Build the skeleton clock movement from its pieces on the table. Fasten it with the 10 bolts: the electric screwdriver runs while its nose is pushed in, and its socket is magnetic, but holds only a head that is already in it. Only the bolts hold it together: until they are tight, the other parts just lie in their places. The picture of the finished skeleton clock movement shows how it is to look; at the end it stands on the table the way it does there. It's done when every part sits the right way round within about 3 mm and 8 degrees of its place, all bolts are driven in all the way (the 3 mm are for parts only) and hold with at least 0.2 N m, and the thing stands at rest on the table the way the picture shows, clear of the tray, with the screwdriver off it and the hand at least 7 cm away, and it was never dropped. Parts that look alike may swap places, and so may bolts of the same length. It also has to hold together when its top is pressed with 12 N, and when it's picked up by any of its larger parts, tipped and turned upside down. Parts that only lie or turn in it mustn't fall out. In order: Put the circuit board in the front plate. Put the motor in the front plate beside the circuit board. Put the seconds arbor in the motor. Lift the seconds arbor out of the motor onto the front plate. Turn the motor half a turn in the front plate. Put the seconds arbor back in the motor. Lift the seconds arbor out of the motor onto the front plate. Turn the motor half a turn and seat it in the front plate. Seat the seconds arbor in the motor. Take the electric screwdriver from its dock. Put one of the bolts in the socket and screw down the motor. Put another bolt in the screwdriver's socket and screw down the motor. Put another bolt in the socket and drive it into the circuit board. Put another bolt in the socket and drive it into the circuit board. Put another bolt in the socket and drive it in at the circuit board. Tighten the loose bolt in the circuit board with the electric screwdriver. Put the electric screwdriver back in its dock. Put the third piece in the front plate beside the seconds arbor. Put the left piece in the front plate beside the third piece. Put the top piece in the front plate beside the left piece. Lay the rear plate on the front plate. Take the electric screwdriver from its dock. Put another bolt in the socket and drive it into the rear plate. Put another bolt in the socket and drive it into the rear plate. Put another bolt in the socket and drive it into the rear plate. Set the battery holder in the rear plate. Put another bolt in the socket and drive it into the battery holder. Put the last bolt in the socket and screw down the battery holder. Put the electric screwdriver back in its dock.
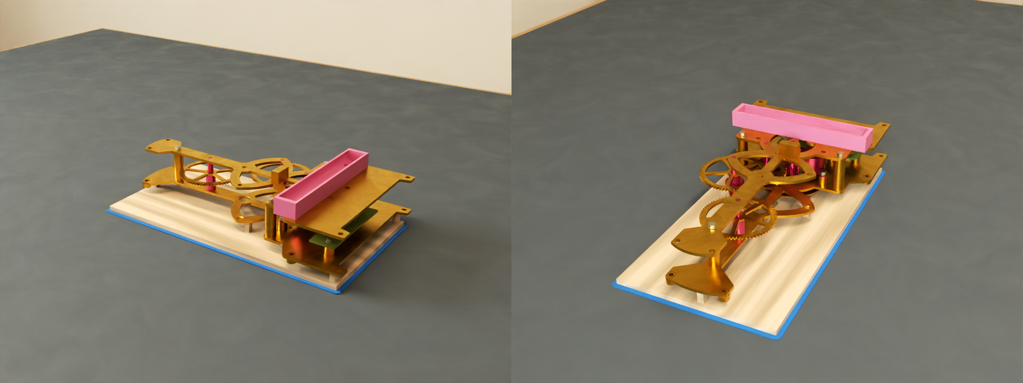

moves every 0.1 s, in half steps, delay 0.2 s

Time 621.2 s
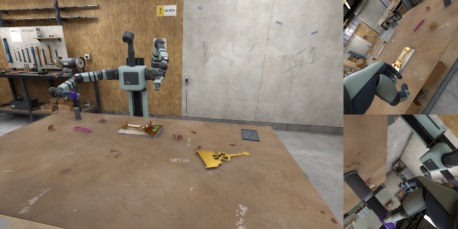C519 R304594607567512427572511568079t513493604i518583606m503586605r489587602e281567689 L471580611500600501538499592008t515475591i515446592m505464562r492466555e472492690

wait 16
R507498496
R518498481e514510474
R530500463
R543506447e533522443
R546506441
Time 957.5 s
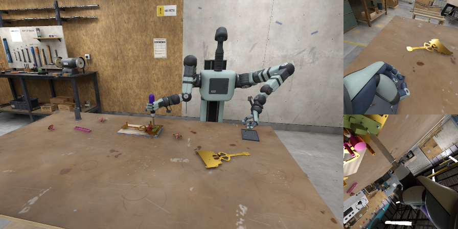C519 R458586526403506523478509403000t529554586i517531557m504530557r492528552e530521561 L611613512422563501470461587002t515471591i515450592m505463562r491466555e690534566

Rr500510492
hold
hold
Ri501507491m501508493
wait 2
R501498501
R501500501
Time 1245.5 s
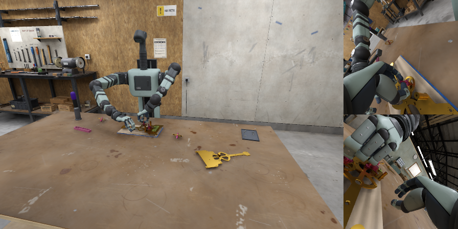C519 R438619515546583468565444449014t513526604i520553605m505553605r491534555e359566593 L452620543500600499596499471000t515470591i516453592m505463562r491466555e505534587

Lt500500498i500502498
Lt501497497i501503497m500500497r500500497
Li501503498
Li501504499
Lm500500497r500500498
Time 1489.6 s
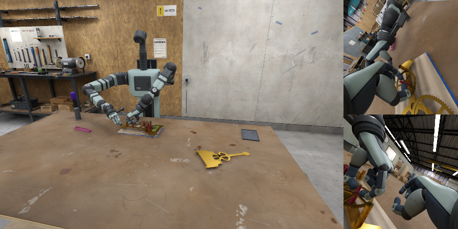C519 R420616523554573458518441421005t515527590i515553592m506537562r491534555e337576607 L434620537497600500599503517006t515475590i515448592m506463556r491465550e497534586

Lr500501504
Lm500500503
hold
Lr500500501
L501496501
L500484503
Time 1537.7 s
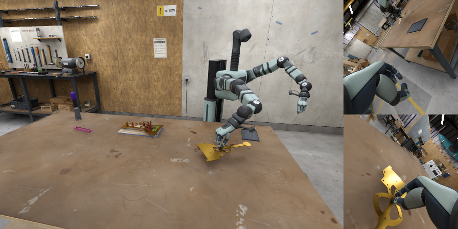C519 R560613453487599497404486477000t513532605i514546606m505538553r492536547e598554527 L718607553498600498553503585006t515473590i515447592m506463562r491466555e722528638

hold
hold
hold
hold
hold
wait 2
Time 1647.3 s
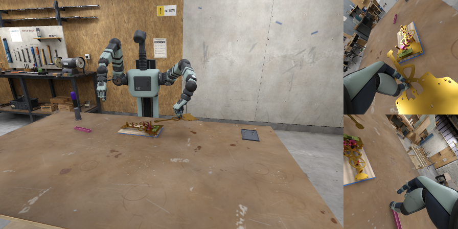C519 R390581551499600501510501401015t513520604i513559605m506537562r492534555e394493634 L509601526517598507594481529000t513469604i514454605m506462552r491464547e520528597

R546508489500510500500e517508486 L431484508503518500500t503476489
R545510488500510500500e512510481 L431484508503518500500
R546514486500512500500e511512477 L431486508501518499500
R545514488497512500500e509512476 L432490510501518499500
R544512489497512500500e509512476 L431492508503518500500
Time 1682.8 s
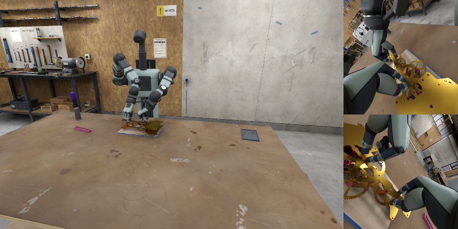C519 R428614539491600500477498403004t513528604i513551605m506537562r492534555e405519602 L456613532510599509598492479000t513469604i514454606m506462552r491464547e497541585

R497498500t500502500m500500499 L497498503
Ri500499500m500500498r500500498
hold
hold
hold
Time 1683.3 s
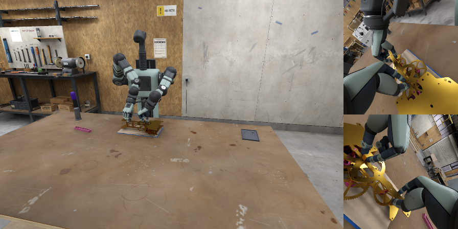C519 R428614539491600500477498403004t513528605i513552605m506537560r492534553e405519602 L456613532510599509598492479000t513469604i514454606m506462552r491464547e497541585

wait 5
Ri500498500
hold
hold
hold
Ri500499500
hold
hold
Ri500500499
Rm500500501r500500501
Rt500501500
Rt500502500i500499500
Ri500498500
Rm500500499r500500499
Rt500502499
hold
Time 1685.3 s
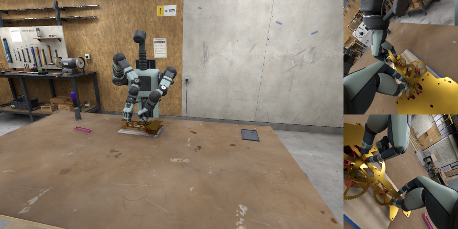C519 R428614539491600500477498403003t513529604i513552605m506537560r492534553e405519602 L456613532510599509598492479000t513469604i514454606m506462552r491464547e497541585

Ri500499500
hold
Ri501498500
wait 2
Ri500499500
hold
Rt500501500i499500499r500500501
Rm499500501
hold
Rt500502500i500499500
Ri500498500
Rm500500499r500500499
Rt500502499
L499498501
R499498504i500499500
L497498500
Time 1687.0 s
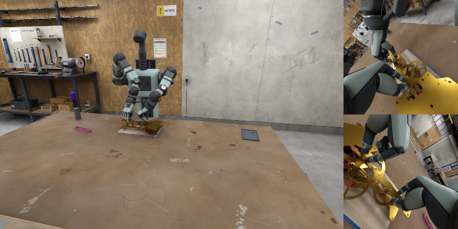C519 R428614539491600500477498403003t513529604i513552605m505537560r492534553e405519602 L456613532510599509598492479000t513469604i514454606m506462552r491464547e497541585

Rt500501500r500500501
Rm500500501
hold
hold
Ri500499500
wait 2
Ri500499499
hold
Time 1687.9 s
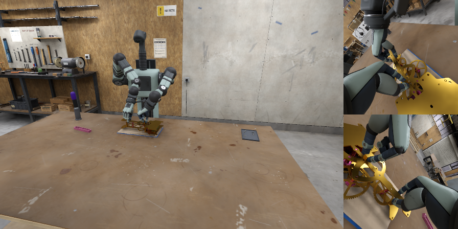C519 R428614539491600500477498403003t513529605i513552606m505537561r492534554e405519602 L456613531510599509598492479000t513469604i514454606m506462552r491464547e497542585

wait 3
Rt500502500i500497500
hold
Rm500500499r500500499
Ri500498499
Rt500501499
Ri500499499
Ri500499500r500500501
hold
Ri500498500
hold
hold
Rt500501500i500499499
hold
hold
Ri500498500
hold
Rr500500499
hold
hold
Ri500499500
hold
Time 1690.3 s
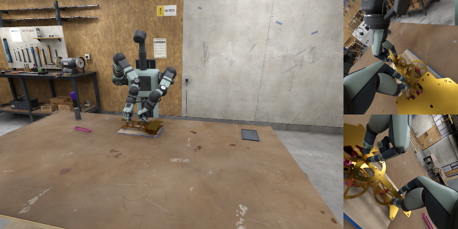C519 R428614539491600500477498403003t513529604i513552606m505537560r492534554e405519602 L456613531510599509598492479000t513469604i514454606m506462552r491464547e497542585

Rr500500501
Rm500500501
hold
hold
R500500503 Lt502477490
L500500503
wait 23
Lt503477489
hold
hold
hold
hold
hold
hold
hold
hold
hold
hold
hold
hold
R500500500 L499498501
L499498501500500497500
R499502501 L499500501500500494500
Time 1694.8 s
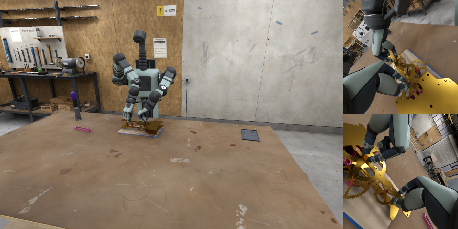C519 R428614539491600500477498403003t512529604i513552606m505537561r492534554e405519602 L456613531510599509598492479000t513468604i514454606m506462552r491464547e497542585

R499504501 L499500501498500493500
R499506501 L499500501497500494500
R499506501 L499498501497502494500
R500506503 L499498501498502493500
R500506503
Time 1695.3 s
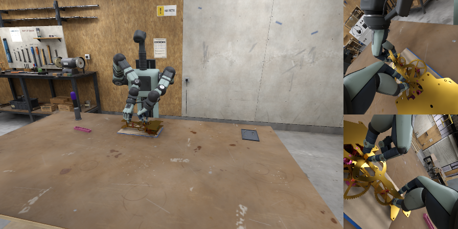C519 R428615539491600500477498403003t512529604i513552606m505537561r492534554e406520601 L456613531514599508597488479000t513468604i514454606m506462552r491464547e495540585

R499504501 L500498503499500496500
R499502501
hold
R500500503
Lt502478490
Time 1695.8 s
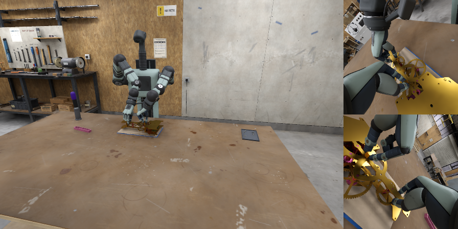C519 R428617539491600500477498403003t512529604i513552606m505537561r492534554e406521601 L456613531518598508596484479000t513468604i514454606m506462552r491464547e493540585

hold
hold
hold
hold
hold
hold
Li504522489
Rt500501500
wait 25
L499498504
R499496504 L497498503
hold
hold
hold
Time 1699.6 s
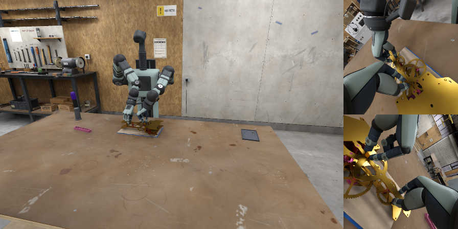C519 R428617540491600500477498403002t512530605i513552606m505537561r492534554e406520601 L456613531518598508597484479000t513469604i514454606m506462552r491464547e493540585

hold
Lt502478490
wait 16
Lt503477490
hold
hold
hold
hold
hold
hold
hold
hold
hold
hold
Lt502477489
hold
hold
hold
hold
hold
R499500501 L500498503
hold
R499502501
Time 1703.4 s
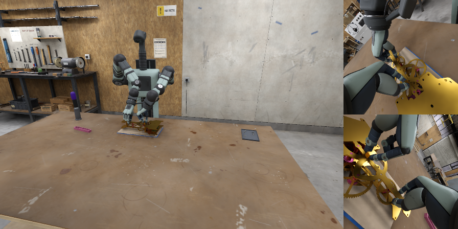C519 R428617540491600500477498403002t512530605i513552606m505537561r492534554e406520601 L456613531518598508596484479000t514469604i514454606m506462552r491464547e493540585

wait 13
Rt500502500
hold
hold
hold
hold
hold
hold
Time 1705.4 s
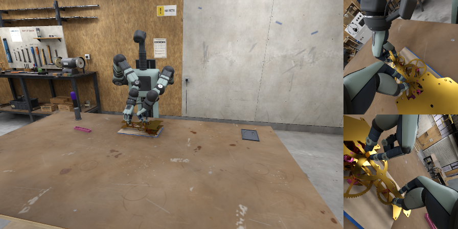C519 R428617540491600500477498403001t512530605i513551606m505537561r492534554e406521601 L456613531518598508596484479000t514469604i514454606m506462552r491464547e493540585

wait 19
Rt500500499 L500500503t501488496i501511496
Rt500496500i500502500m500500501r500500501 Lt500499500i500501500
Rt500492500i500505500 Lt500501500i500499500
Rt500491500i500506500
Rt500492500i499506500 Lt500500499i500499499
Rt500494500 Lt500501500i500499500
Lt500505500i500495500m500500501
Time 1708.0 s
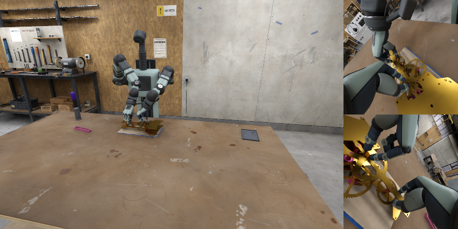C519 R428617539491600500477498403011t512523604i513556605m505537562r492534555e406521601 L456613531518598508596484479001t513471605i514452606m506462552r491464547e493540585

Rt501500500 Lt500506500i499493500m500500502r500501504
Rt500501500 Lt500503500i499492500m500501506r500503505
Li498493500m500503505r500502506
Rt500501500 Li498494500m500501505r500501505
Lm499499503
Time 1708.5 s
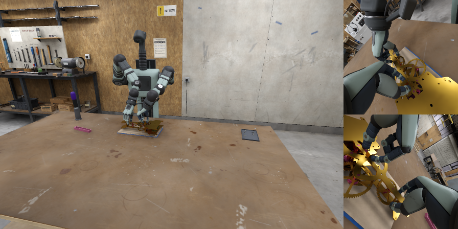C519 R428617540491600500477498403015t513520604i512558605m505537562r492534555e406521601 L456613531518598508596484479008t513476604i514448605m506463556r491466551e493540585

Ri500500499 Lm499499503r500500502
Li499497501
hold
R499496501i500500501 L499498501t499500500m500500501
R499488501 L499488501i499497501m500500501
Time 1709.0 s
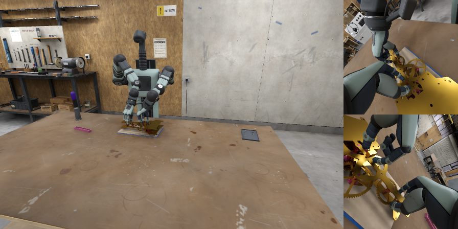C519 R428617540491600500477498403014t513521604i512558605m505537562r492534555e406521601 L456613531518598508596484479008t513475604i513445605m505463561r491466555e493540585

R499474501 L499476501i499498501
R499458501i500499500 L497456503i500502500
R497448503 L499446504i500504500
R497452503 L499450504
R499464501 L499464504i500502500
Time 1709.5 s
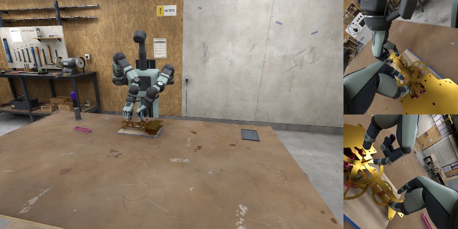C519 R428608539492600500477498403014t513521604i513558606m505537562r492534555e404516604 L456604531518598508596484479009t512475604i512445606m505464562r491466555e494536587

R500480500 L497480503
L499494501
hold
hold
hold
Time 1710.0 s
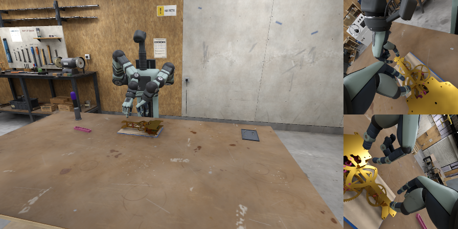C519 R428605539491600500477498403014t513521604i513558606m505537562r492534555e404514606 L456600531518598508596484479008t512475604i513446606m505464562r491466555e494534587

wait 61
R496496504
R485488507500496500500
R468478511501492499500
R447466515500486497500 L499498504
R428456520500484497500
R417450523501482499500
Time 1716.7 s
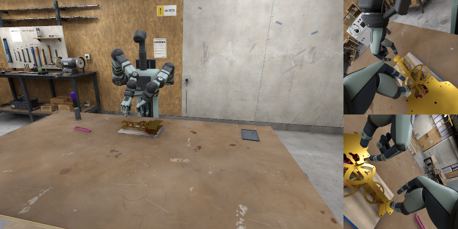C519 R424601541492600500481499402014t513521604i513558606m505537562r492534555e396509608 L456600531518598508596484479008t512475604i513446606m505464562r491466555e494534587

R411446523503480497500
R414446523501478496500
R416448527500478497500
R417448529501480499500e399494559
R420448526501480499500
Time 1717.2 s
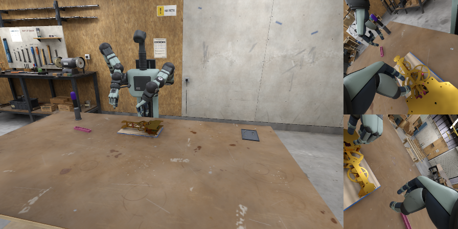C519 R399587547495600499502499400014t513521604i513558606m505537562r492534555e369500622 L455600531518598508596484479008t512475604i513446606m505464562r491466555e494534587

R418448521503480497500
R417448520503480497500
R417448523500480497500e425524555
R420448523500480497500e407550541
R433456521501484499500e413564522
